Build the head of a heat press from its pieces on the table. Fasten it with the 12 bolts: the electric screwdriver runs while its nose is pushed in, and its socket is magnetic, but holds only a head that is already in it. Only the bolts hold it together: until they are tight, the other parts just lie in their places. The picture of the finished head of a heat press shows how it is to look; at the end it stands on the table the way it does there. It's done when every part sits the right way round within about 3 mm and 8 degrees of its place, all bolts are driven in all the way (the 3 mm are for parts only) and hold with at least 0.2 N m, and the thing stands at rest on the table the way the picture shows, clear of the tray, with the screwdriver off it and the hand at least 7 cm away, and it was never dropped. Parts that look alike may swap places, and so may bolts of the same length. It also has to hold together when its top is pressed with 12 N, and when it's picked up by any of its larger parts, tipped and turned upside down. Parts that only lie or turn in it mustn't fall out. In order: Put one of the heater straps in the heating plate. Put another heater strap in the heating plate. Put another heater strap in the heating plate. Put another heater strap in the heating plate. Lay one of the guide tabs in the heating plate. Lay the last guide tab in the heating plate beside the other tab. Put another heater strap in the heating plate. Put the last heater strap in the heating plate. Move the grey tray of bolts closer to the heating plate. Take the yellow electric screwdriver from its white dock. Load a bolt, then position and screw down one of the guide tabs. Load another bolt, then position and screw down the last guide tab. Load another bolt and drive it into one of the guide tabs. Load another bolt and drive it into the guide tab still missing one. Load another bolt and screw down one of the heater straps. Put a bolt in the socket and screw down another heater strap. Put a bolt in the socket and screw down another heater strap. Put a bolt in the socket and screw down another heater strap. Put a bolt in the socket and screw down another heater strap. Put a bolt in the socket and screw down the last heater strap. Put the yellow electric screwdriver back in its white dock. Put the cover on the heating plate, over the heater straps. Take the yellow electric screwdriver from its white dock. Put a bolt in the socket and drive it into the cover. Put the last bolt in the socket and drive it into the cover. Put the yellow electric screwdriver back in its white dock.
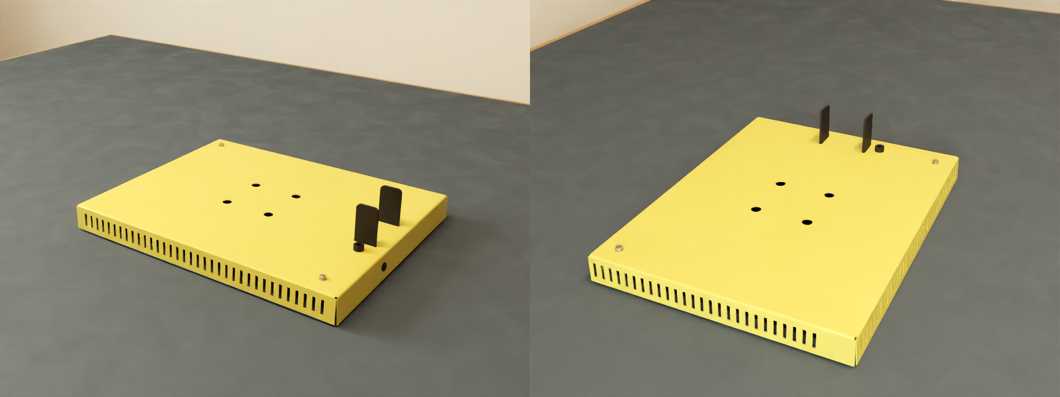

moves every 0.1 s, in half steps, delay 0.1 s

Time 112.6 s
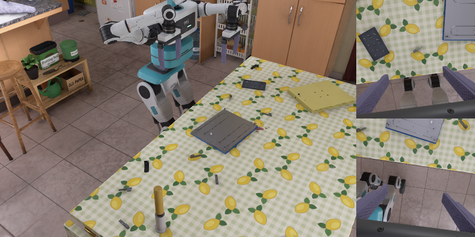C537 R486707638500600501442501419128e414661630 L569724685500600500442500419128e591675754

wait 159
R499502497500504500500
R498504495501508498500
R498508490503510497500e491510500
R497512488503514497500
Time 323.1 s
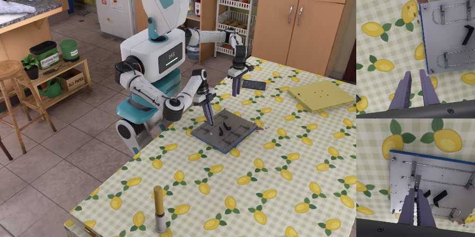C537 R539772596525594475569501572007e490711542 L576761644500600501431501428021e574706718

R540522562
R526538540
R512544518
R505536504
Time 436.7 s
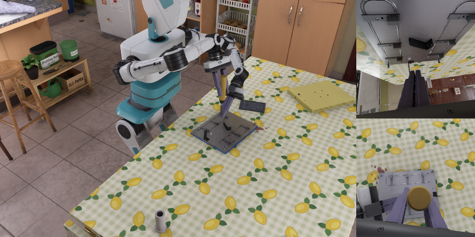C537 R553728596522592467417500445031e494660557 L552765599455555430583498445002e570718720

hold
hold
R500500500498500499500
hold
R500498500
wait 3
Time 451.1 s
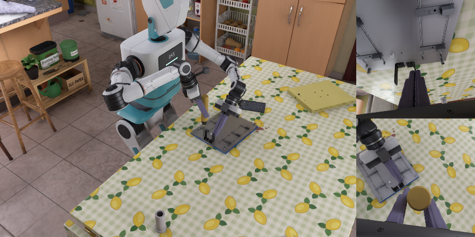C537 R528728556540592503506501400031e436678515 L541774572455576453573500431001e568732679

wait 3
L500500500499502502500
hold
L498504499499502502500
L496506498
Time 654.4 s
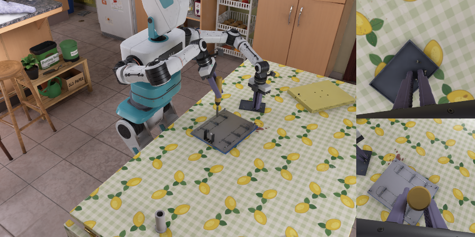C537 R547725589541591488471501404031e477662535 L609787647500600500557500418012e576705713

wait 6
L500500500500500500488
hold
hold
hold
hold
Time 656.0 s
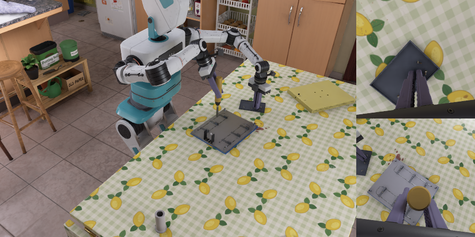C537 R547725589541591488471501404031e477662535 L609785648500600500557500418006e576704713

L520498533500498500500
L515512524
L509520510500500500515
L502514501500500500506
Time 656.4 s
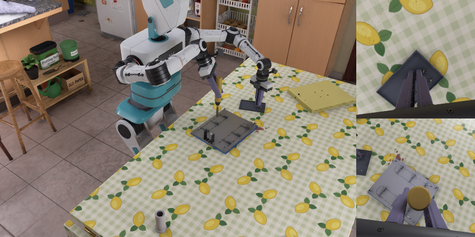C537 R547725589541591488471501404031e477662535 L613786653500600500558500418006e575703716

hold
hold
hold
hold
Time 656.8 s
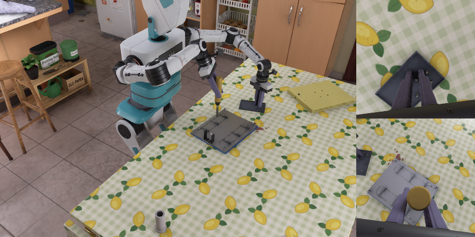C537 R547725589541591488471501404031e477662535 L613787653500600500558500418012e575704716

hold
hold
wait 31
L500496500
L498480499501500498500
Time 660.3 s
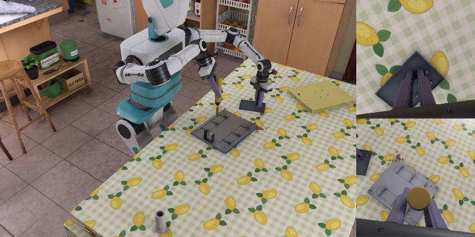C537 R547725589541591488471501404031e477662535 L613787653500600500558500419012e575704716

L494464495502502495503
L477458488508506488503
L465466480512508483497
L466488483512506483500
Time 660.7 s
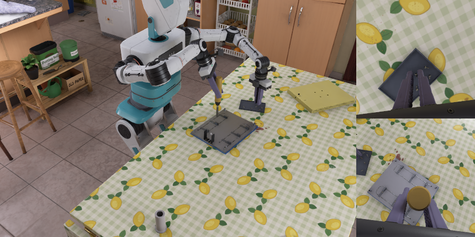C537 R547725589541591488471501404031e477662535 L610781652505600503556500417012e575702717

L475508487510506487500
L485524494
L495528498503500499500
L500516500
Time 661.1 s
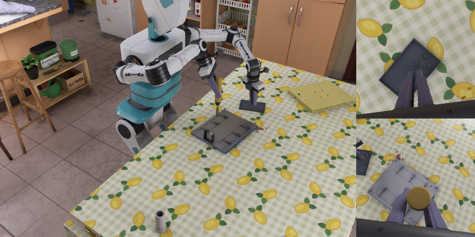C537 R547725589541591488471501404031e477662535 L605781649515599509553500415008e575702714

Le503494499
Re497496503 L500500500
hold
L498500499
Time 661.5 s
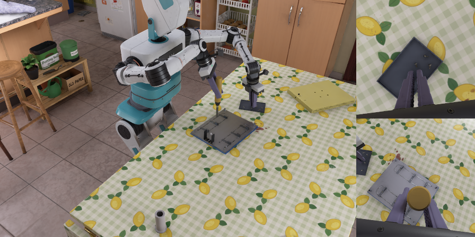C537 R547725589541591488471501404031e477663535 L605783649515598510553500415008e576702714

hold
L500500500
hold
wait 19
L501504498
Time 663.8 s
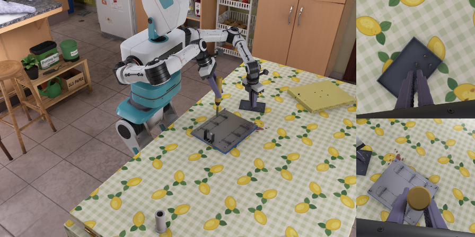C537 R547725589541591488471501404031e476662535 L605783649515598510553500415008e576702713

L503512499
L503516499
L502516501
L500510500
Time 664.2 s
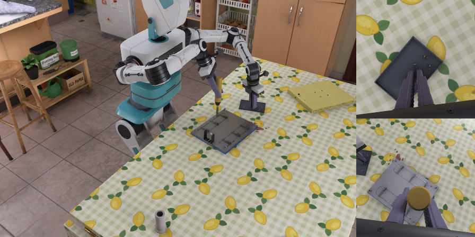C537 R547725589541591488471501404031e476662535 L605786648514598510553500415008e576702713

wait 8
L498502499
L496502500500500500492
hold
hold
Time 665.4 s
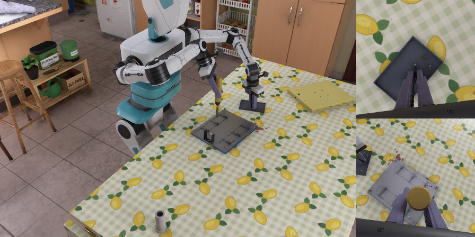C537 R547725589541591488471501404031e476662535 L605787648515598510553500415008e576703713

hold
L500502500
hold
L500500500
L500494500
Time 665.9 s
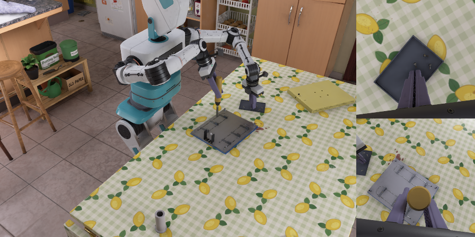C537 R547725589541591488471501404031e476662535 L605787648515598510553500415002e576703713

L500488500
L500482500
L500484500
hold
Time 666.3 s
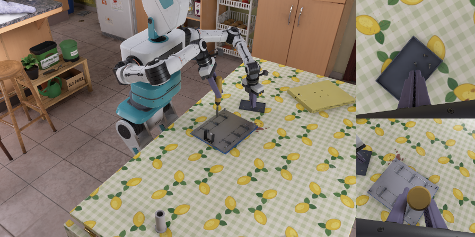C537 R547725589541591488471501404031e476662535 L604784648515598510553500415002e576702713

hold
hold
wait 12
R502498505 L501494498
R512498516 L498478495497500501500
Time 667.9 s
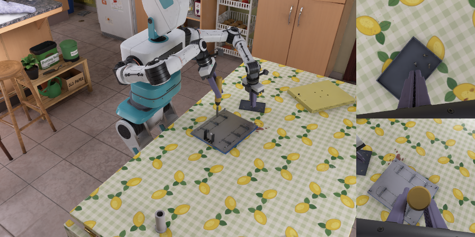C537 R547725589541591488471501404031e476662535 L605783648515598510553500415002e576702713

R520498529 L487466485490498507500
R525500537 L466468468478492514500
R523506537500500500500 L445476447466488522500
R515514524 L429486433456486531500
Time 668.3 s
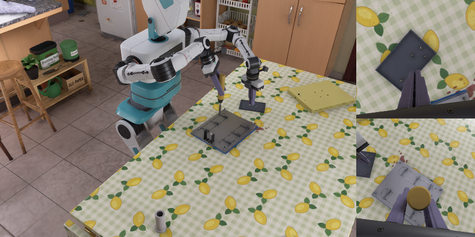C537 R552725596540591488471500404031e482661540 L600777643507600498557495418002e575701715

R507518510 L421492426450484539500
L419492422448484543500
R498502499 L417492421450484543500
L417492426452486544500e484524521
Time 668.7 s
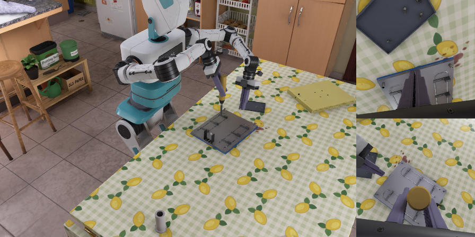C537 R553728598540591488471501404031e485663542 L582775627481591463569485429002e572704722

L419490427453486547500
L419488427454488550500
L423486426457490547500
L432482432462492540500
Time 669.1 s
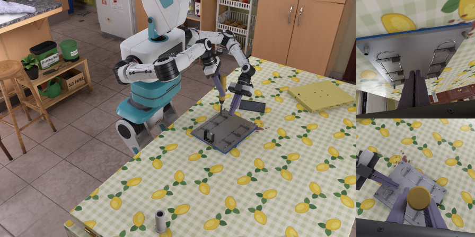C537 R553728598540591488471500404031e485662542 L564773611458562434580490440002e569712725

L443480442473494532500
L460480458486498518500
L475482473495500506500
L489490486
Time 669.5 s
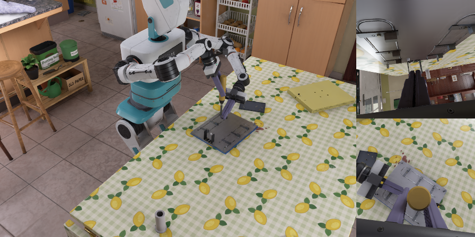C537 R553728598540591488471500404031e485662542 L553768600450542424583497444002e567721722

hold
L500498500
hold
hold
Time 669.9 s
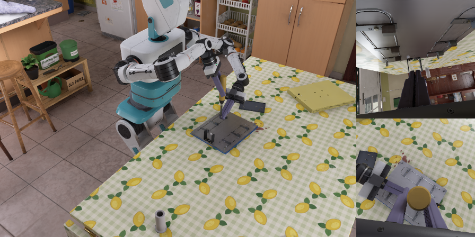C537 R553728598540591488471500404031e485662542 L552767599450541424583497444002e568721721

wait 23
L498496499
L496494498
L496494498
R500498500500510500500 L498494499
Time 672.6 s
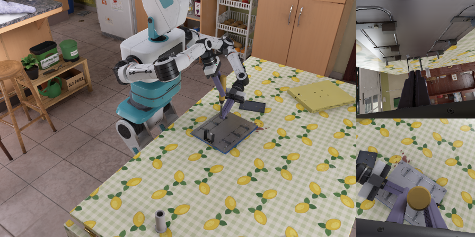C537 R553728598540591488471500404031e485662542 L552767599450541424583497444002e568721721

R499498497500532500500 L500490500
R497498497500552500500 L500490500
R497500497500558500500
R498502495500560500500 L498496499497500501500
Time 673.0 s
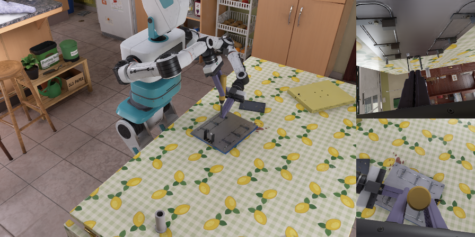C537 R553728597537591480450501413031e488660547 L552765599450542424583497444001e568720721

R498502495502560501500 Le502496501
R497500497501558498500
R495500498501558498500
R494500499501558498500
